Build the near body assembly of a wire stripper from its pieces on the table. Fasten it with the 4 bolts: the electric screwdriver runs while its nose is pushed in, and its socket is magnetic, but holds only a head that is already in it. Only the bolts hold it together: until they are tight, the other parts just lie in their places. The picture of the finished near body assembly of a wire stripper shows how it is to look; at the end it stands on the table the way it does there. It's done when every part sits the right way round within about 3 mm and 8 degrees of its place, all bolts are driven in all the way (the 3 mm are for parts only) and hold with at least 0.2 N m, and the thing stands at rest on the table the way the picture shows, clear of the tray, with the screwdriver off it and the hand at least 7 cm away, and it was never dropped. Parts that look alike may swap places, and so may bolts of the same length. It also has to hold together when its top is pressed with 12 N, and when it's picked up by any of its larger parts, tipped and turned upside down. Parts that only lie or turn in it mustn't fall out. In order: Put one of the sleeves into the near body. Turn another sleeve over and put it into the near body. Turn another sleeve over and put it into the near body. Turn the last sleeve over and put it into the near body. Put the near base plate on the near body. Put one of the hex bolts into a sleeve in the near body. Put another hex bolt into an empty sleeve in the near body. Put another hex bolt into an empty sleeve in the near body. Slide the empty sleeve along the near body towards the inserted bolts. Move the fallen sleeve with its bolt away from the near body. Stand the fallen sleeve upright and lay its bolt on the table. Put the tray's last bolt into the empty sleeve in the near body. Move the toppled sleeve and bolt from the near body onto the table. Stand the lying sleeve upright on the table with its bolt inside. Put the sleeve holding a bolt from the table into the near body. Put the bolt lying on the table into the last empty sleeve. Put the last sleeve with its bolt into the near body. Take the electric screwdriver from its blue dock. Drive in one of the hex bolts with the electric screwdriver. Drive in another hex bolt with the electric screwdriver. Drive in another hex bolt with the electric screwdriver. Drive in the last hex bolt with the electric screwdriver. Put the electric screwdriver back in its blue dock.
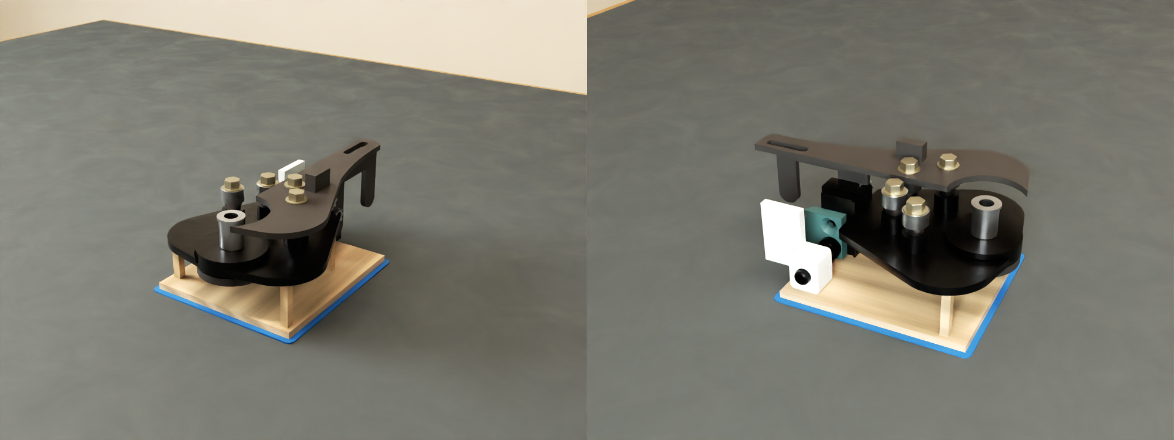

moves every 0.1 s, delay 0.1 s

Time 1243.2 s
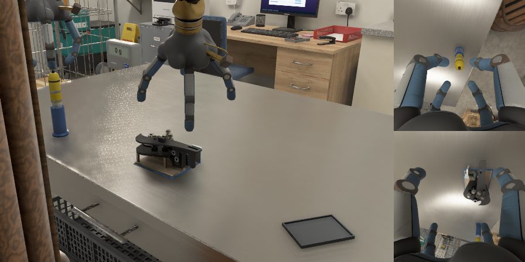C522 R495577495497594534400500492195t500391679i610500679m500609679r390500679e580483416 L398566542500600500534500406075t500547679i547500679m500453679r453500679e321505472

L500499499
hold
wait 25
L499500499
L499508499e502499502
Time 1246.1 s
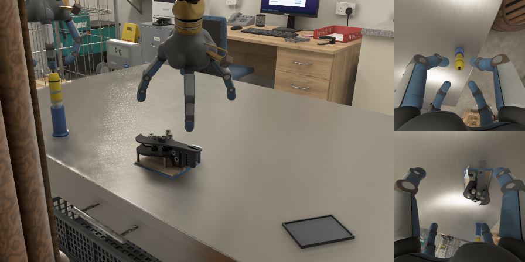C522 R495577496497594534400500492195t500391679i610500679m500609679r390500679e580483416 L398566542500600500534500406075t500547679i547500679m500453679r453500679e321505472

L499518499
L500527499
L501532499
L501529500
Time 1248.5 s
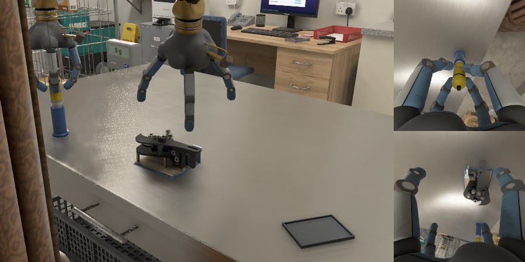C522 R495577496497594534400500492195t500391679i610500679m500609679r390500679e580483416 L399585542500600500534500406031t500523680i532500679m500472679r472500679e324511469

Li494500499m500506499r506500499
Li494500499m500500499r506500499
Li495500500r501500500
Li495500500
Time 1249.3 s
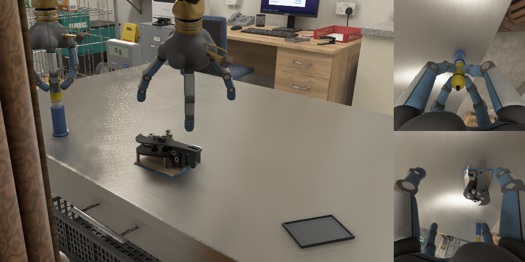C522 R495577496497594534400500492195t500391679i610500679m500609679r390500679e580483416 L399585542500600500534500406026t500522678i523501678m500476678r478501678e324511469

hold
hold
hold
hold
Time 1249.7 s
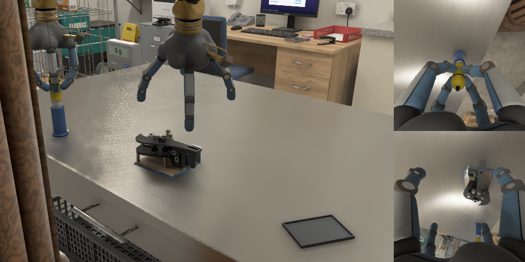C522 R495577496497594534400500492195t500391679i610500679m500609679r390500679e580483416 L399585542500600500534500406025t500521677i523501678m501476677r479500678e324511469

Lr532500479
Lm499532480
Li469498480
R501500499500504500500t500505500i495500500m500495500r505500500
R504500501499512500500t500507502i490500503m500489503r510500503 Lr532501479
R506500502499517500500t500514504i479500505m500479505r521500505
R506501502499518501500t500523504i466500505m500466505r534500505
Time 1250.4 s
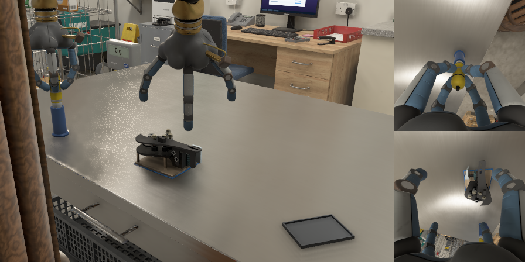C522 R496577496501594533400500503187t500396680i603500680m500602680r397500680e579487416 L399585542500600500534500406025t500521677i523501678m501476677r479500678e324511469

R506502503498519501500t500519503
R505501503498519500500t500519501i472500500m500472500r528500500
R505501502499518500500t500509498i487500498m500487498r512500498
R505501502499518500500t500515497i483500496m500483496r517500496 Li470498480
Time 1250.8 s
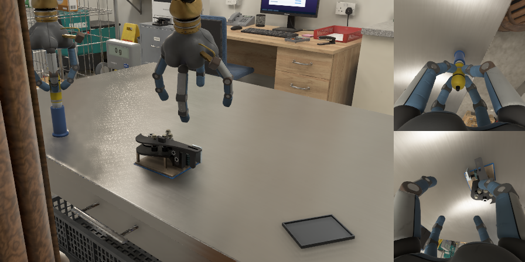C522 R499578498509595529405499532127t500421684i568500684m500567684r432500684e575494415 L399585542500600500534500406025t500521677i523501678m500476677r479501678e324511469

R505501502498518500500t500502495i510500495m500510495r491500495
R506501503498518500500t500494497i518500496m500519496r482500496
R506501503499518500500t500497498i513500498m500513498r487500498
R505501502499519500500t500495500i509500499m500510499r490500499
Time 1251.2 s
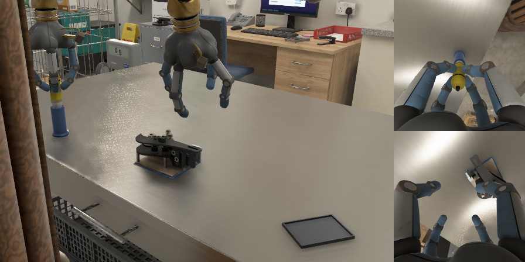C522 R502579499515596523418499557131t500423679i574500679m500573679r427500679e571501416 L399585542500600500534500406025t500521677i523501678m500476677r479501678e324511469

R506501502499519500500t500502500i500499500m501500500r500500499
R506502503499518501500i500499500m501500500r501500500e489509506
R507501504499518501500t500505500i495500500m500495500r505500500 Li470497481
R506500503499518501500t500505500r505500500
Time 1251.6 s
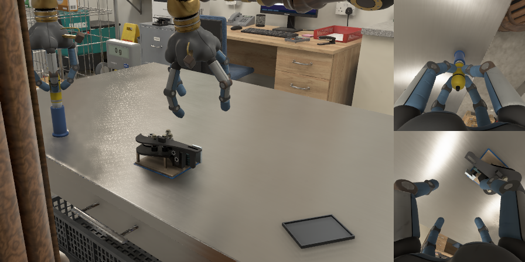C522 R505580500520597517437500578132t500424679i576499679m501576679r425500679e566505417 L399585542500600500534500406025t500521677i523501678m500476678r479501678e324510469

R506500503499518501500t500505500i495501500m499495500r505500500
R506500503500518501500t500505500i495500500m500495500r505500500 Li470498481
R506501502500518501500t500509500i490500500m500490500r509500500 L500493500
R506501502500518501500t500502500i496500500m500496500r504500500 L500482500
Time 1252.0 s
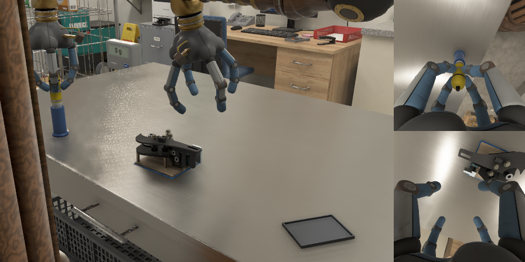C522 R508580502521597509461500592120t500431679i570500679m500570679r430500679e562511417 L399585542500600500534500406025t500521677i523500678m500476678r479501678e324510469

R507500502500518501500t500509498i487500498m500486498r514500498 L500469500
R506501502500518502500t500518496i474500494m500474494r526500494 L499456500e496484512
R506501502500518502500t500519496i474500494m500474494r526500494e491507504 L500450499i470499481r533499479
R506501503500518501500t500524494i469500491m500469491r531500491 L501449498
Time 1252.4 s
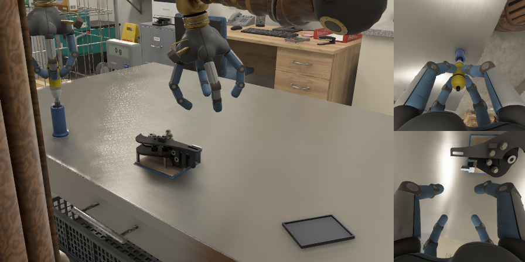C522 R511581503520598503489499599084t500446676i550500676m500550676r450500675e558515417 L399570543500600501534500406025t500521677i523500678m499476678r479502678e321505472

R507501503500518501500t500516497i482500496m500482496r518500496 L508456494499502500500m501532479
R507502502500518501500t500517496i481500494m500481494r519500494 L519465488499507500500e508485515
R507501502500518501500t500509499i491500499m500492499r509500499 L530478480499511500500e512486515
R507500502501518502500t500511498i488500497m500488497r512500497 L537490475500514501500e512481518
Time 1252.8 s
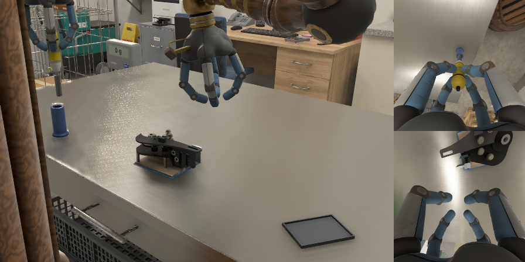C522 R514582505518598497517500599037t500468672i524500669m500524669r476500669e554519417 L404553539501600500527500404025t500521677i523500678m500476677r479501678e322499477

R506500502501518502500t500506501i495500501m500495501r505500501 L541497472500516500500e516484518
R506501502501518501500t500508499i492500498m500492498r508500498 L542498472499516500500
R506502502501518501500t500505500i496500500m500496500r505500500 L542497473499515500500m501533479
R507501503502518501500t500504500i497500500m500497500r503500500 L541498472500515499500e527497511
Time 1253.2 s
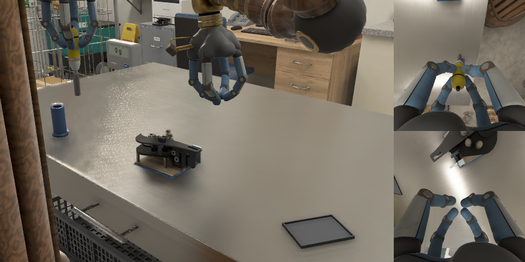C522 R516582506514599493543500590019t500478671i516500668m500516668r485500668e550522416 L423552528499600500504500400025t500521677i523501678m500476677r479501678e331495484

R507500502502519501500t500502501i498500501m500498501r502500501 L541498472500516499500r532499478
R506500501501519500500t500503500i496500500m500496500r503500500e495503502 L542499472500516500500
R506500501501518501500t500504500m500496500r504500500 L543499472500516500500
R507500502502518501500t500509497i489500495m500489495r511500495 L541499472500516499500r532499479e533496509
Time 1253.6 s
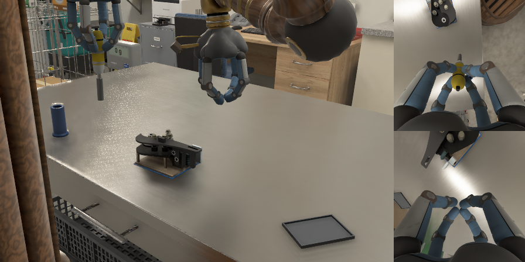C522 R519583507510599491567499574012t500482671i513500669m500513669r488500669e548525415 L441552516499600500480500402025t500521677i523501678m500477677r479501678e344494488

R507500502502518501500t500509496i488500493m500488493r512500493 L540498472499515499500i470498481
R507500502501518501500t500508496i488501493m500487493r513501493 L541498472499515499500
R506501501501518501500t500508496i488501493m500487493 L542499472500516499500t501480488m501533479e539495506
R506501502502518500500 L542501472500516500500t501480488
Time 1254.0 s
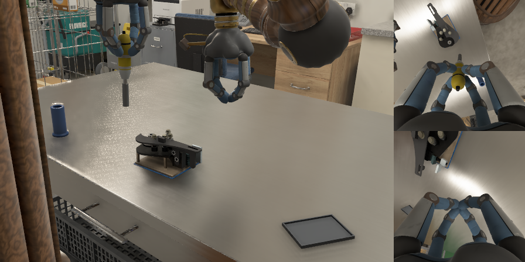C522 R523584509505599491585500552004t500487671i509499668m500510669r491499668e545527414 L460552505500600499458499409025t500521677i523501678m500476677r479501678e360492492

R506501502502518500500t500508496i487501493m500486492r513501492 L540502473500515500500t501480488
R505501502502518500500t500509496e495502501 L537503474500515499500t501480488e536496500
R505501502502518500500r513501492 L527507480500512499500t501480488
R506500502502518499500t500508496i488501493m500487492r512501493 L513512489500506499500t501480488
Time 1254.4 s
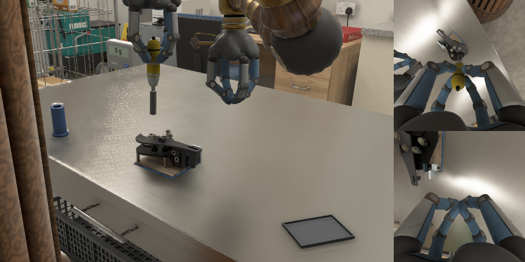C522 R526585510502600492596500526003t500487672i509499670m500510670r491499670e542529413 L478553494499600499438499422025t500521677i523501678m501477677r479501678e376490492

R505500502502518499500t500506497i490501495m500489495r510501495 L503512496t501480488
R504500503502518499500t500504498i494501497m500493497r507501497 Lt501480488
R505501503502518499500t500489506i515501508m500513508r485501508 L498500499t501480488
R505501502502518500500t500490506i514501508m500513507e497502500 Lt501480488
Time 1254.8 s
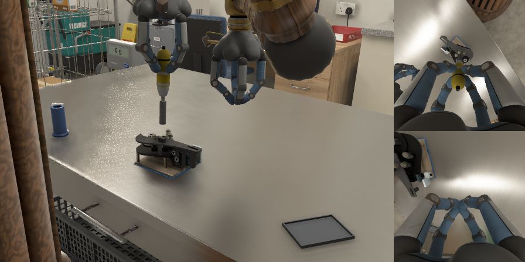C522 R528585512501600494600499499005t500486673i510499671m500511672r490499671e539532413 L480558493499600499435499424025t500521677i523501678m501477677r479501678e377492491

R505501501503518500500m500512506 Lt501480488
R506500501503518499500 Lt501480488
R504502501502518499500r498500501 Lt501480488
R503503501502519500500 Lt501480488i471497482
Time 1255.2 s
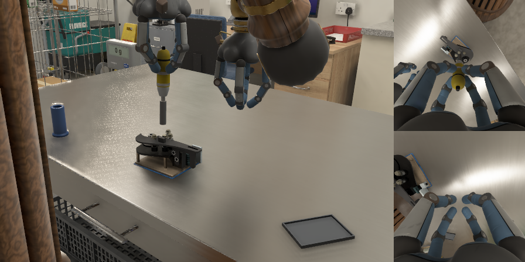C522 R531586513500600498596499471027t500476679i523500679m500523678r477500678e536534411 L481558492499600499436499424025t500521677i523501678m501477677r479501678e377492491

R503507502502515500500 Lt501480488
R503513502501508499500e499499502 L499498499t501480488
R503517501500504499500 Lt501480488m501533478
R501519499 Lt501480488
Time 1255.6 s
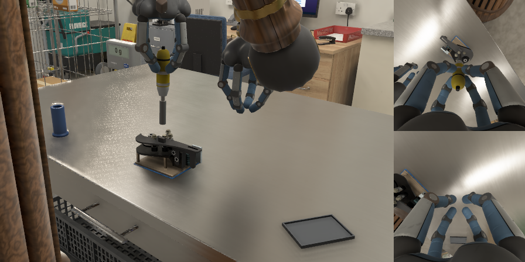C522 R533591514500600499588500453028t500476679i523500679m500523679r476500679e534535411 L480558492500600499436499424025t500521677i523501678m501477677r479501678e377492491

R498516498 Lt501480488
Lt501480488
Lt501480488
Lt501480488
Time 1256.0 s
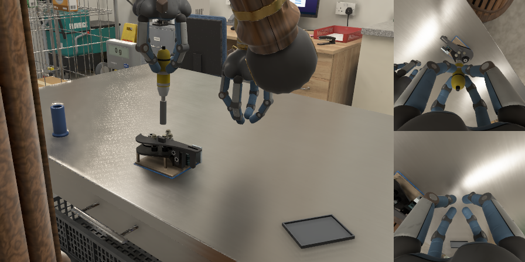C522 R533596514500600499588500453028t500476679i523500679m500523679r476500679e533536410 L481558492500600499436499424025t500521677i523501678m501477677r479501678e377492491

R499499499 Lt501480488
Lt501480488
Lt501480488
Lt501480488
Lt501480488i471496482r532500479
Lt501480488
Lt501480488m501534478
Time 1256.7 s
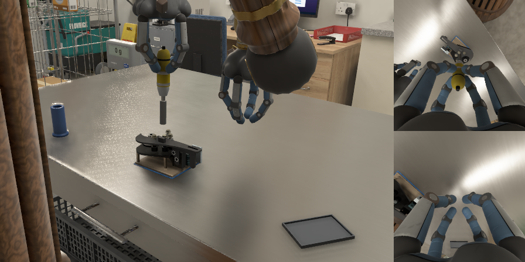C522 R533596514500600499588500453028t500476679i523500679m500523679r476500679e533536410 L481558492500600499436499424025t500521677i523501678m501477677r479501678e377492491

Lt501480488
Lt501480488
Lt501480488
Lt501480488
Lt501480488
Lt501480488
Lt501480488
Lt501480488
Lt501480488
Lt501480488r531499480
Lt501480488i470497482
Lt502480488m501534477
Lt502480488
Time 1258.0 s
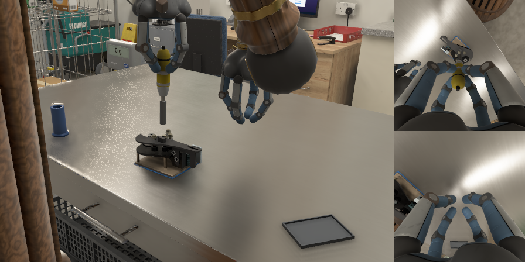C522 R533596514500600499588500453028t500476679i523500679m500523679r476500679e533536410 L481558492500600499436499424025t500521677i523501678m500477677r479501678e377492491

Lt502480488i470497481
Lt502480488
Lt502480488
Lt502480488
Lt502480488
Lt502480488
Lt502480488
Lt502480488
Lt502480488
Lt502480488
Lt502480488
Lt502480488
Lt502480488
Lt502480488m502535477
Lt502480488
Lt502480488
Lt502480488
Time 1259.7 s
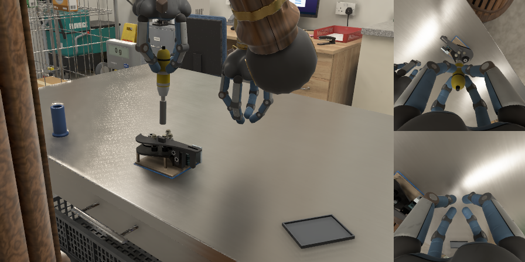C522 R533596514500600499588500453028t500476679i523500679m500523679r476500679e533536410 L481558492500600499436499424025t500521677i523501678m501477677r479501678e377492491

Lt502480488
Lt502480488r530499480
Lt502480488m501535476
Lt502480488
Lt502480488
Lt502480488
Lt502480488
Lt502480488r530499481
Lt502480488
Lt502480488
Lt502480488
Lt502480488
Lt502480488
L499500499t502480488
L499507496501500498500t502480488
L498513494502500497500t502480488
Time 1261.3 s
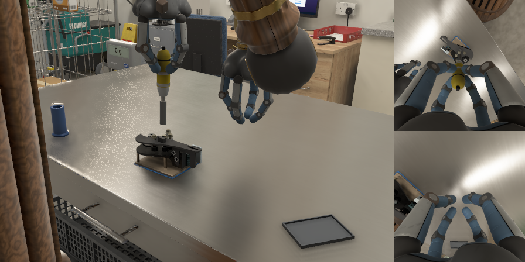C522 R533596514500600499588500453028t500476679i523500679m500523679r476500679e533536410 L481559492501600500436500424025t500521677i523501678m500477677r479501678e376493490

L497512495t502480488
L498509496t502480488e498503499
L499504498500500499500t502480488
Lt502480488
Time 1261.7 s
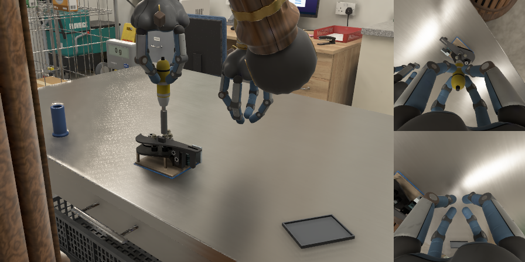C522 R533596514500600499588500453028t500476679i523500679m500523679r476500679e533536410 L480564491502600501436502424025t500521677i523501678m500477677r479501678e374495489

Lt502480488
Lt502480488
Lt502480488
Lt502480488
Lt502480488
Lt502480488
Lt502480488r529499481
Lt502480488
L499500499t502480488i469496481
L498501499t502480488
L498502499t502480488
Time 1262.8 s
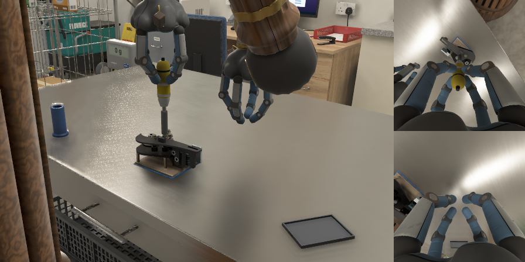C522 R533596514500600499588500453028t500476679i523500679m500523679r476500679e533536410 L480564491503600501436502424025t500521677i523501678m500477677r479501678e374496489

L499501499t502480488
Lt502480488
Lt502480488
Lt502480488r529499482
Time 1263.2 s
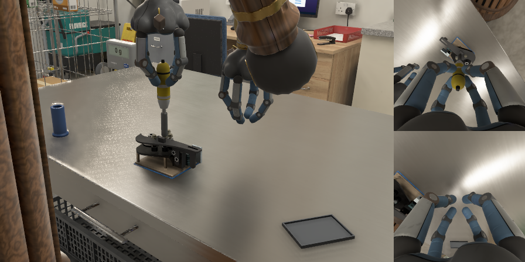C522 R533596514500600499588500453028t500476679i523500679m500523679r476500679e533536410 L480565491503600501436502424025t500521677i523501678m500477677r479501678e374496489

Lt502480488
Lt502480488m501536475
Lt502480488
Lt502480488
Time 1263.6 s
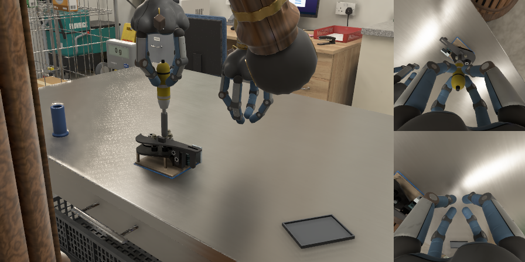C522 R533596514500600499588500453028t500476679i523500679m500523679r476500679e533536410 L480565491503600501436502424025t500521677i523501678m500477677r479501678e374496489

Lt502480488
Lt502480488i469497480
Lt502480488
L499499499t502480488
L499500499t502480488
L499501499t502480488
L499502499t503480488
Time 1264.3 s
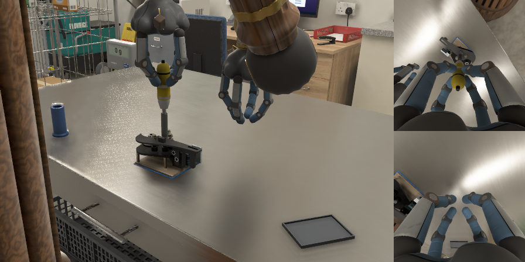C522 R533596514500600499588500453028t500476679i523500679m500523679r476500679e533536410 L480566491503600501436502424025t500521677i523501678m500477677r479501678e374496489

L499502499t503480488
L499502499t503480488
L499503499t503480488
Lt503480488
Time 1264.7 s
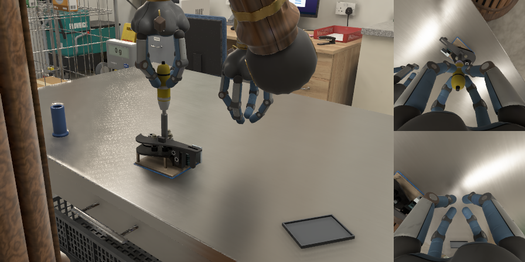C522 R533596514500600499588500453028t500476679i523500679m500523679r476500679e533536410 L481566491503600501436502424025t500521677i523501678m500477677r479501678e374497489

Lt503480488r528498482
Lt503480488i469497481
Lt503480488
Lt503480488
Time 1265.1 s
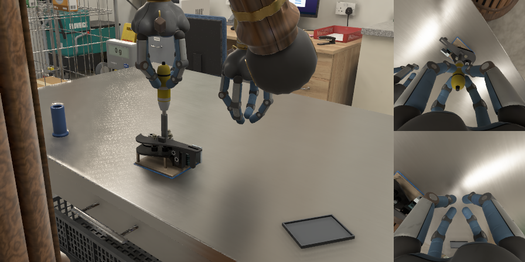C522 R533596514500600499588500453028t500476679i523500679m500523679r476500679e533536410 L481567491503600501436502424025t500521677i523501678m500477677r479501678e374497489

Lt503480488
L498502499t503480488
L498505500t503480488r528498483
L498507500t503480488
L499509500t503480488i470497481m502536475
L499509500t503480488
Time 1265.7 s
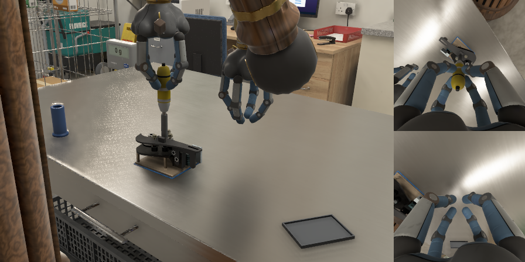C522 R533596514500600499588500453028t500476679i523500679m500523679r476500679e533536410 L481567491503600501436503424024t500521677i523501678m500477677r479501678e374497488

Li469499480m500532481r532499479
Lt500480488
L498508498m500532480
hold
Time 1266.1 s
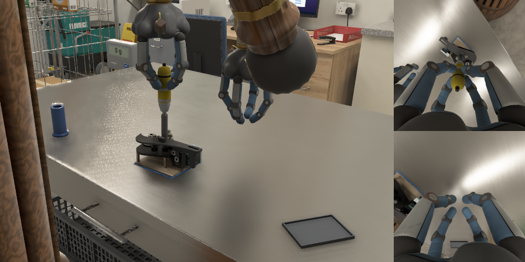C522 R533596514500600499588500453028t500476679i523500679m500523679r476500679e533536410 L481568491503600501436503423024t500521677i523500678m499476677r479501678e374497488

hold
L498508499
hold
hold
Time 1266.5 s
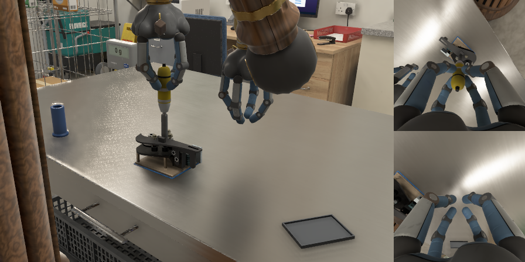C522 R533596514500600499588500453028t500476679i523500679m500523679r476500679e533536410 L481568491503600501436503423024t500521677i523500678m499476677r479502678e374497488

hold
hold
hold
L498508498
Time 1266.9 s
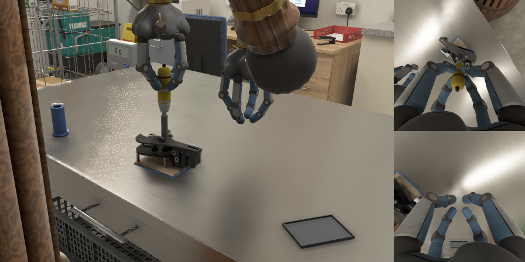C522 R533596514500600499588500453028t500476679i523500679m500523679r476500679e533536410 L481568491503600501436503423024t500521677i523500678m499476677r479502678e374497488

hold
hold
L498508499
hold
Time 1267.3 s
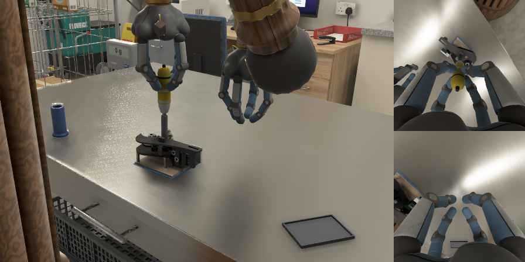C522 R533596514500600499588500453028t500476679i523500679m500523679r476500679e533536410 L481568491503600501436503423024t500521677i523500678m499477677r479502678e374498488

L498508499
hold
hold
L498508499
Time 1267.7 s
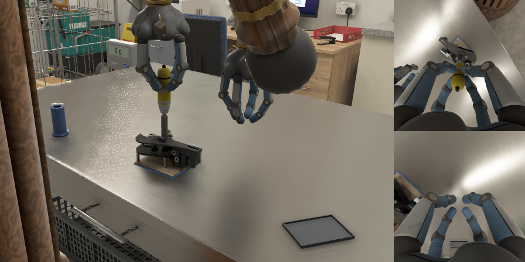C522 R533596514500600499588500453028t500476679i523500679m500523679r476500679e533536410 L481569491503600501436503423024t500521677i523500678m499476677r479502678e374498488

hold
L498508498
hold
L498508499
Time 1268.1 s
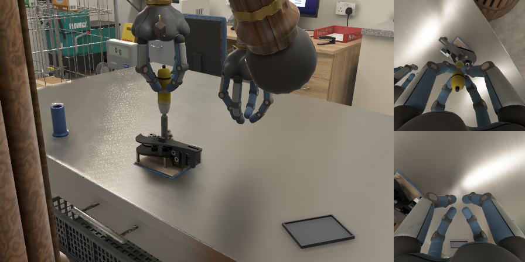C522 R533596514500600499588500453028t500476679i523500679m500523679r476500679e533536410 L481569491503600501436503423024t500521677i523500678m499476677r479502678e374498488

L498508499
hold
hold
hold
